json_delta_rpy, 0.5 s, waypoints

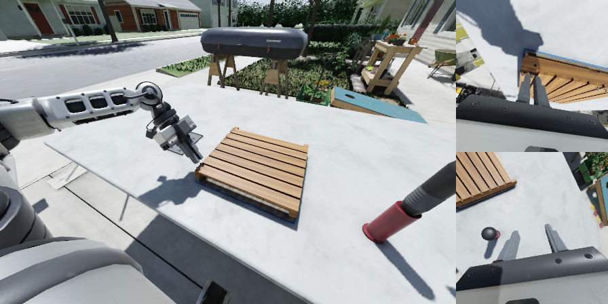R 490 -245 301, 56 26 -79, 82 -31 48, 52. L 379 287 81, 2 -61 -79, 100 3 0, 8. Base. Head 28 40. Camera 115 40 398, 68 36 -64, 47 -88 0

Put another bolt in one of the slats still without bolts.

{"right": {"position": {"x": 0.0, "y": -0.1, "z": 0.0}, "rotation": {"roll": 0.0, "pitch": 0.1, "yaw": 0.9}}, "left": {"position": {"x": 28.3, "y": 32.0, "z": 0.0}, "rotation": {"roll": 18.2, "pitch": 0.7, "yaw": 0.5}, "grip": 0.10}, "head": {"pan": -0.1, "tilt": 0.0}}
